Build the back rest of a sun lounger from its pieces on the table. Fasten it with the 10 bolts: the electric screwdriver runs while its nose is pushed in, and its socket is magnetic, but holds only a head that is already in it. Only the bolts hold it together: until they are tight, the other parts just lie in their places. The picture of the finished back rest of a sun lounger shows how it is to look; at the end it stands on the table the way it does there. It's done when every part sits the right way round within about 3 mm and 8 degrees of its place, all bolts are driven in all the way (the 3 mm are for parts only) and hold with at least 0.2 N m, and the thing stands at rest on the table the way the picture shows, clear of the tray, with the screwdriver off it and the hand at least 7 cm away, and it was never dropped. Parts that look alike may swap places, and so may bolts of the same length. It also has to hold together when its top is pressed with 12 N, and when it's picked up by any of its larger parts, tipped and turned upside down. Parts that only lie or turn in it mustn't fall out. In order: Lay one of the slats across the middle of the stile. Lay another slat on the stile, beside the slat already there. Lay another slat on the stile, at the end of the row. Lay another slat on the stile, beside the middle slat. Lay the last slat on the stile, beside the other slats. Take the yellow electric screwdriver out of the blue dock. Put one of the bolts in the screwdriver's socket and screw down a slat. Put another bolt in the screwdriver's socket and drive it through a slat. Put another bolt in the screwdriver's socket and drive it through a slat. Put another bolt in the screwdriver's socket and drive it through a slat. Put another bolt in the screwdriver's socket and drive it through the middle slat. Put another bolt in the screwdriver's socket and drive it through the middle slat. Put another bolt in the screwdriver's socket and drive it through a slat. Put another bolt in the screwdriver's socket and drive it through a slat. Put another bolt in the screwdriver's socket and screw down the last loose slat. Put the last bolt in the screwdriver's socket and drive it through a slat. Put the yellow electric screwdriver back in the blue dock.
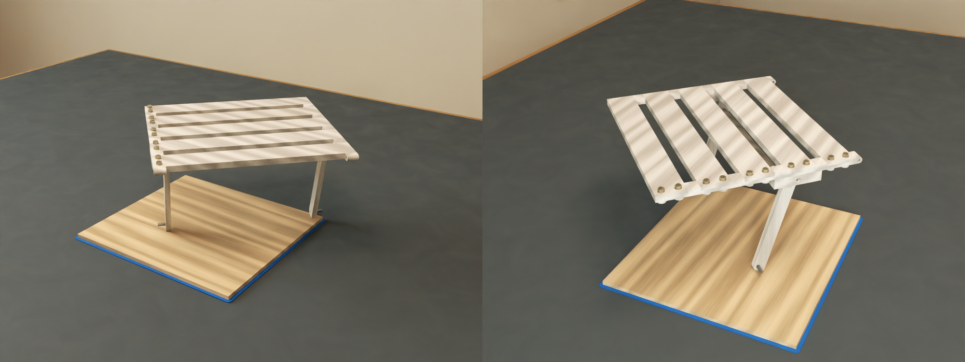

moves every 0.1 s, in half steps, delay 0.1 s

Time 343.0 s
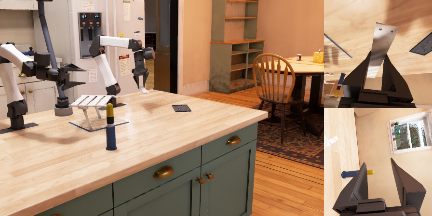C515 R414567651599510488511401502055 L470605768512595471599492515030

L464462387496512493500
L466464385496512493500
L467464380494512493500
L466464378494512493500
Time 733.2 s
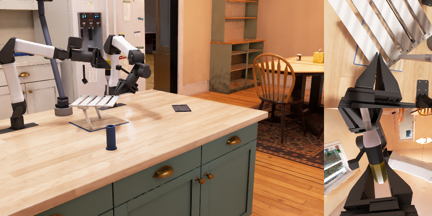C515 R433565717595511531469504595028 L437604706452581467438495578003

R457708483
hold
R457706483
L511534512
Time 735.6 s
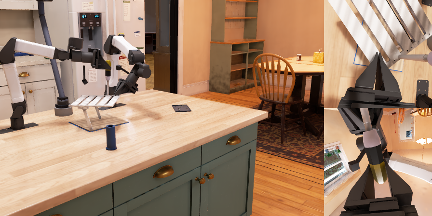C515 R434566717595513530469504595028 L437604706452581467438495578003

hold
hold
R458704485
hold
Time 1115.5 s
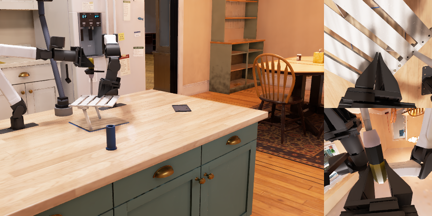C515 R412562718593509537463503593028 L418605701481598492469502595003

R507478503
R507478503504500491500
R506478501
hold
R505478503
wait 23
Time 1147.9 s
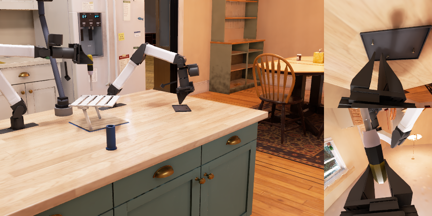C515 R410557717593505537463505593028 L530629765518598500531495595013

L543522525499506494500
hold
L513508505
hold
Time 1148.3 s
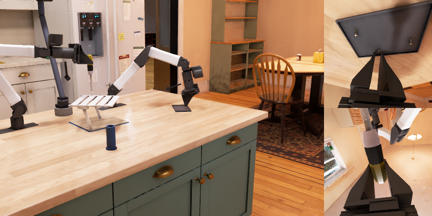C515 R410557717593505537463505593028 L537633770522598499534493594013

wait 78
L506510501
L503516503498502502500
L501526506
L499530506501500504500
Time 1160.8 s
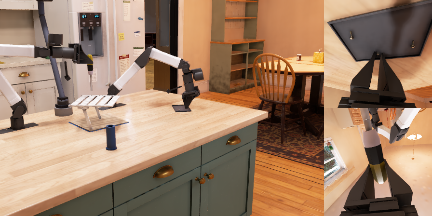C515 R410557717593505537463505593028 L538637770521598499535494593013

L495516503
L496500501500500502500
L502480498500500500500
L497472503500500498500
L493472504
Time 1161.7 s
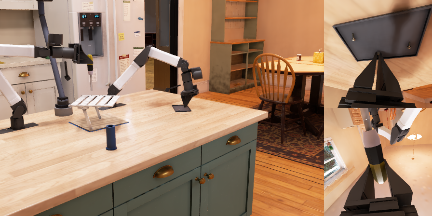C515 R410557717593505537463505593028 L535634771521598499535494593006

L495522505500500502500
L498518502
L498520502
L497520505
hold
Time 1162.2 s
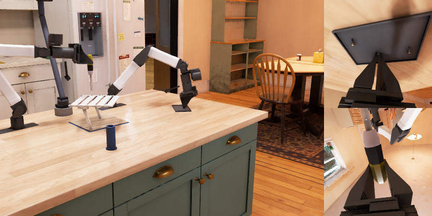C515 R410557717593505537463505593028 L534637771520598499535494593006

hold
hold
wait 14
L497520503501500504515
L497520503500500502507
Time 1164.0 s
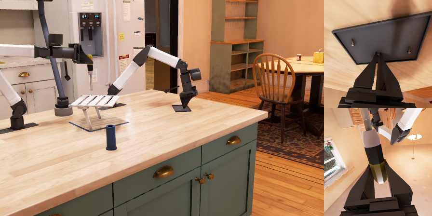C515 R410557717593505537463505593028 L534637771521598499535493593007

L499516506500500502500
L499514506
L499504504500500502500
L503488503500500500500
L503480503
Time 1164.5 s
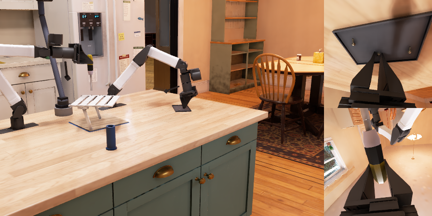C515 R410557717593505537463505593028 L534636771521598498535494593013

L506482501503502503500
L508488498503504503503
L510494498503504505500
L508500498503502505495
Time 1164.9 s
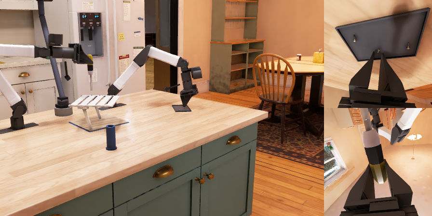C515 R410557717593505537463505593028 L535634771520598499536494593016

hold
hold
L498506498502502502500
hold
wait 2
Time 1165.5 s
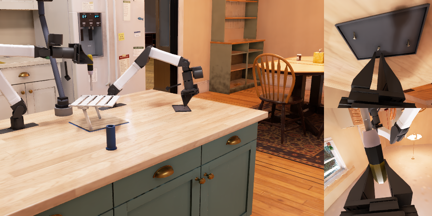C515 R410557717593505537463505593028 L536633770518598499537494593011

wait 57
L500506500
hold
hold
hold
hold
hold
hold
hold
hold
hold
hold
hold
hold
hold
hold
hold
hold
hold
hold
hold
L500508500
L498514498502504502500
L498522498503506503500
L497530497501508504500
L497534495501508504500
L497532495
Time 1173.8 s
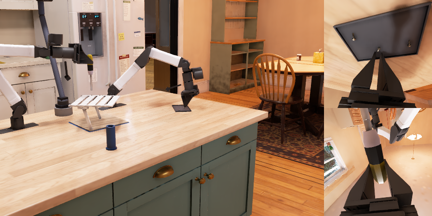C515 R410557717593505537463505593028 L536635770518598499539494592011

L497528495
L497524495
hold
L495520495499504504500
hold
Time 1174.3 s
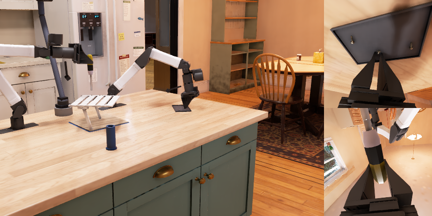C515 R410557717593505537463505593028 L536637770518598499540494591011

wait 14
L496520499501500504500
L494520501
hold
L496520499
hold
L496520499501500504489
hold
L494518501
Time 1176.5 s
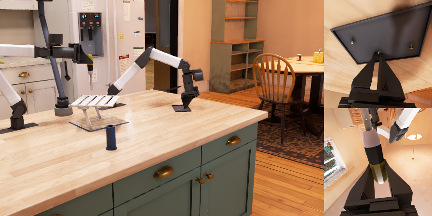C515 R410557717593505537463505593028 L536637770518598499540493591004

hold
L496516501
L498502500500500502500
L500486498500500500500
L502474500
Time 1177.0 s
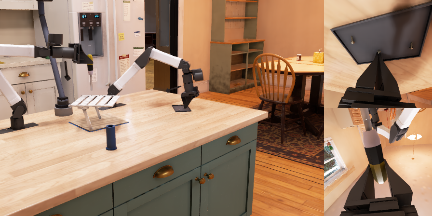C515 R410557717593505537463505593028 L536636770518598499540494591001

L506466501499500496500
L508472500
hold
hold
hold
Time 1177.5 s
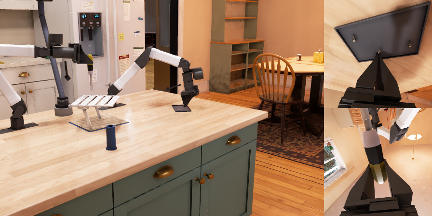C515 R410557717593505537463505593028 L536634770517598499540494591001

hold
hold
hold
hold
L506482499
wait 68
R502454502 L504482499
R512448508509504484500 L490482492498498500500
R524438515513508483500 L472482486495494507500
R544430531515516484500 L446478477493488514500
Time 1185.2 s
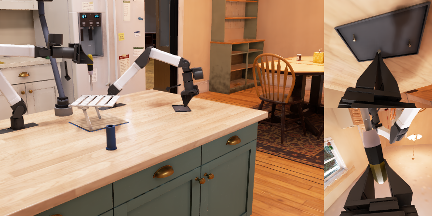C515 R411557717593505537463505593028 L535634770517599499540494591001

R561424544519526483500 L419472469491484523500
R578432548519534483500 L397468462490478529500
R586448544519538483500 L388464460489476531500
R586466538515538484500 L386464458489474533500
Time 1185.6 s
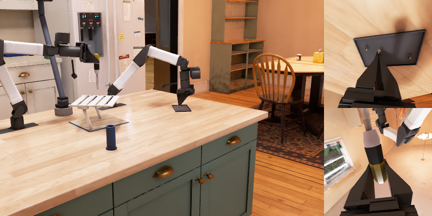C515 R420556723597506524476502597028 L524631766506600496532502595001

R583480533513538485500 L384464458489472535500
R567482526511532485500 L388466456489472535500
R549476518511524485500 L389468453490472537500
R529464512511514485500 L388472456488472538500
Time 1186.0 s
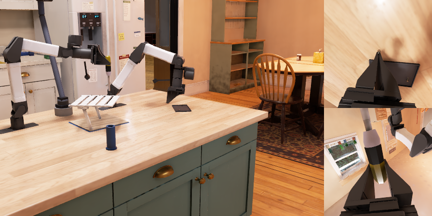C515 R433561728600506502498502600028 L505626759486598489514513598001

R516454509 L384476458488472540500
L383478461490472539500
L386476456490472539500
L389476453490472539500
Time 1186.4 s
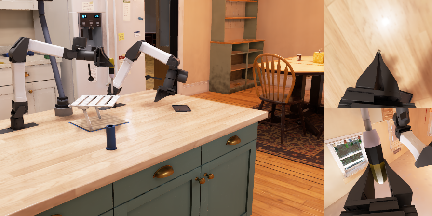C515 R436563728600507496504503600028 L484622751465591478492520598001

L395478454490472537500
L394478456490472539500
L392478457491472541500
L393476454491472541500
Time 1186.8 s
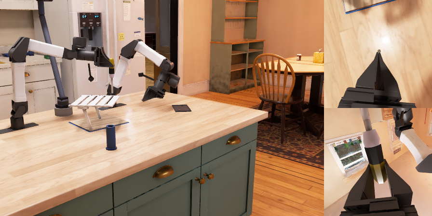C515 R436563728600507496504503600028 L469620744452581468473521594001

L399474451491472541500
L399474451491472541500
L399476451491474541500
L398478455491474541500
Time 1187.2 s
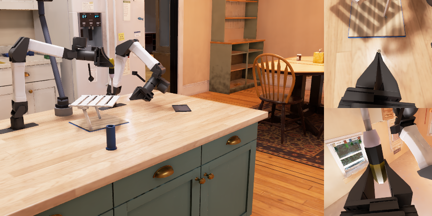C515 R436563728600507496504503600028 L449616735439563453451515586001

L399478461491476541500
L414478474492480537500
L435480486494486528500
L462486494496492517500
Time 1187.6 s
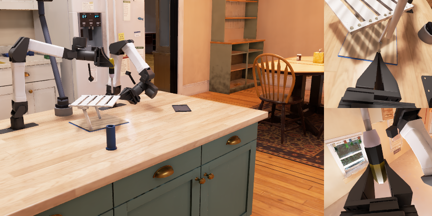C515 R436563729600507496504503600028 L435613729433548443438507578001

L479492499
hold
hold
hold
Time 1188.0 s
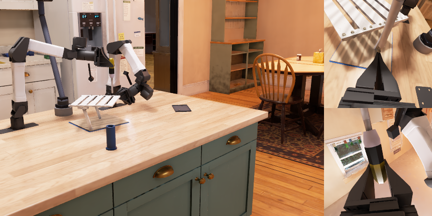C515 R436563729600507496504503600028 L430612729432543440435503576001

hold
hold
hold
hold
hold
hold
hold
hold
hold
hold
hold
hold
hold
hold
hold
hold
hold
hold
hold
hold
L496496499
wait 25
L500492498
R505448505 L501486496498500498500
R503450505 L503482495499502496500
R503452505511502485500 L503482495499502494500
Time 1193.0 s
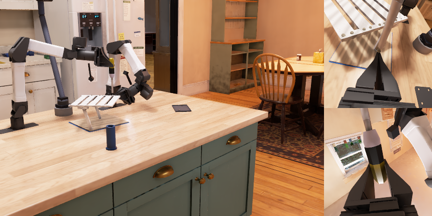C515 R436563729600507496504502600028 L430611729432543440435503576001

R503454503 L503486497
R502456502 L500488498
R502462502510500488500 L500488498
R502470502508500490500 L500488498500500500500
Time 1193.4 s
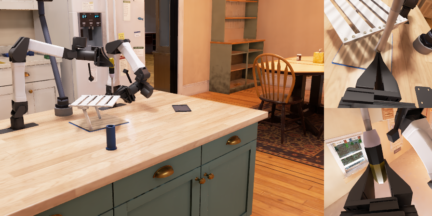C515 R436563728600506496504502600028 L431609728432543440435505576001

R502476500506498492500 L502486498498498500500
R499478496505494493500 L502484498496498501500
R499478496503492493500
R499480494503492493500 L501484496
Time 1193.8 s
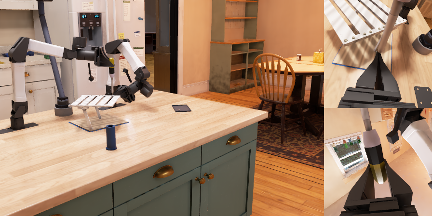C515 R436563728600507498502503600028 L431608729433543440435505576001

R500484498503496495500
R500490502503502497500
R501492504503504497500
hold
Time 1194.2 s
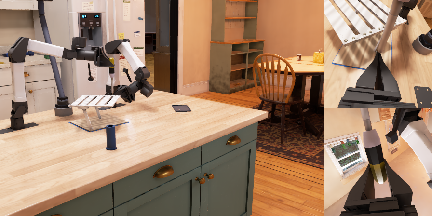C515 R436563729600507499500502600028 L431608728433543440435505576001

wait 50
R503492503 L499486496497498503500
R504492501 L495488497497498505500
L495488497
R501492504 L493486497
L493486495
L491486496495498505500
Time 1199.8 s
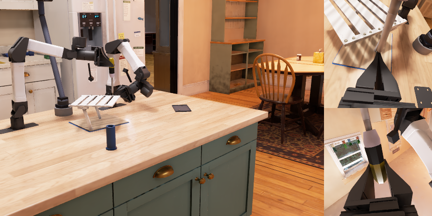C515 R436563728600506498502502600028 L431608728433543440435505576001

L493488495
R501490504
hold
hold
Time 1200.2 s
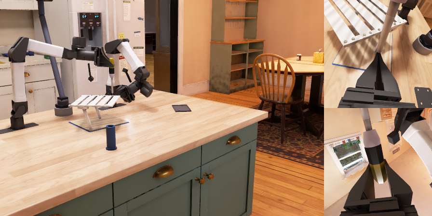C515 R436563728600507498502503600028 L430608728433543440435505576001

hold
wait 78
L495488497497498505514
R503486503 L495488497497498505511
R505482503505500495500 L500490498497498503500
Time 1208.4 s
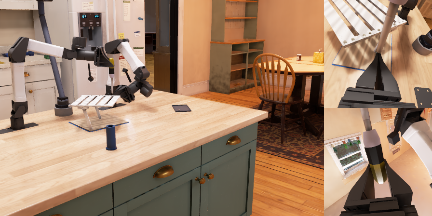C515 R436563728600507498502503600028 L430608728433543440435505576010

R505470505506498490500 L506494499498498502500
R503454505509498486500 L513496501500500500500
R503436505511498485500 L518492506502502498500
R500426500513498483500 L520484506505504493500
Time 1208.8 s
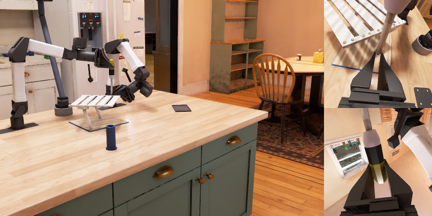C515 R436565728600509498501504600028 L430608728432543440435505576012

R483424498513494483500 L511468493511512483500
R463426492513488483500 L497454476518520471500
R441426485514480482500 L484442456523524458500
R425432478513472483500 L472440439528526451500
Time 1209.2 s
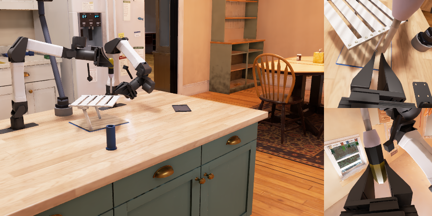C515 R435562728600509502498503600028 L432604728432551447441505580012

R422438470509468484500 L466452424532526450500
R426446461505468485500 L462470414532524450500
R432454454500468484500 L459486411530522450500
R442460450498470484500 L457506411526520451494
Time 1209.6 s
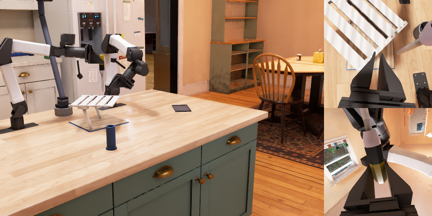C515 R423557724598505519480501598028 L427596716444577468456505590012

R455462457498476484500 L457528409522518454500
R470462468500484484500 L457542419517516459500
R482460482 L464550440514512470500
L474546465510508481500
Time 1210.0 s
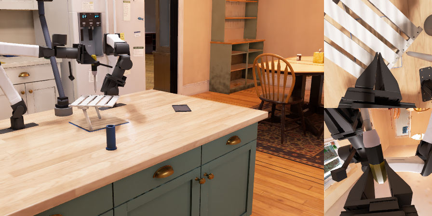C515 R415557717594505534466504594028 L420599701465592485468503595003

L485536481506504490500
L495526489
L501520494501500496500
L502522500505500497500
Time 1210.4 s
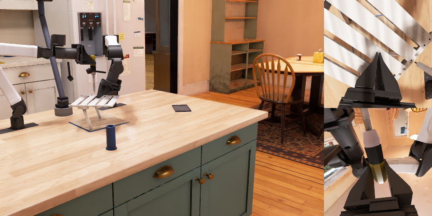C515 R414558717594505535465505594028 L417604697472595490472502596003

L505522503507500494500
L507522503509500494500
L509522504508500492500
L509524504510500492500
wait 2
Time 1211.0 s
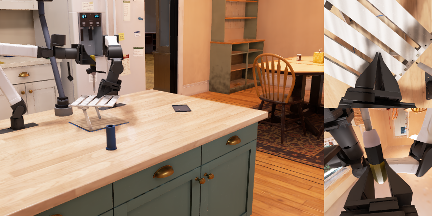C515 R414558717594505535465505594028 L417605697472596490472502596003

hold
hold
hold
hold
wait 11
